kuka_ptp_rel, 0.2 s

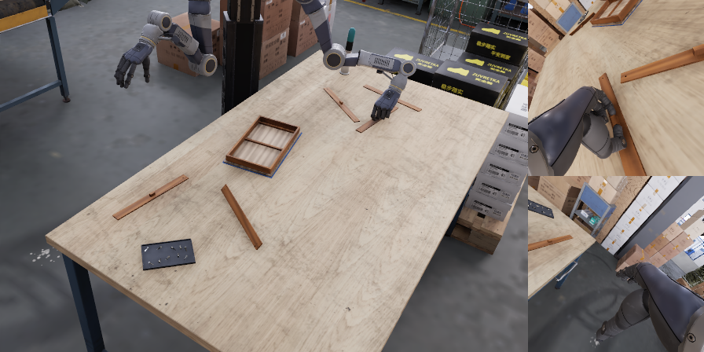R joints 10 7 41 129 4 -84 -10, 347 -463 222, 18 -17 -97, 72 -65 25, 96, tips 15 -12 123, 21 106 124, 4 106 125, -13 107 122, -28 104 102. L joints 59 35 11 50 26 -104 -119, 333 519 -1, 0 0 -100, -59 81 0, 10, tips 18 -30 105, 18 -65 107, 6 -44 70, -10 -40 62, -21 -39 56. Torso joints 610. Base. Camera 2014 -398 1115, -76 20 -62, 20 98 7

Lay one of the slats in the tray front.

L: GRIP(7.2)
L: SET_thumb({thumb_x 0.0, thumb_y -2.5, thumb_z 0.0})
L: SET_index({index_x 0.1, index_y 1.5, index_z -0.1})
L: SET_middle({middle_x 0.0, middle_y 0.0, middle_z -2.3})
L: SET_ring({ring_x 0.1, ring_y -1.0, ring_z -1.1})
L: SET_little({little_x -0.3, little_y -0.9, little_z -1.4})
